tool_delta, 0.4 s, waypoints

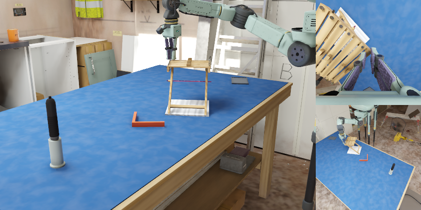R 65 303 1655, 3 100 2, -62 0 78, 12. Base. Camera 529, 0 32 95, 100 1 0

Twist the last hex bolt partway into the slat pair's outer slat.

R501503500498500435500 B500500500
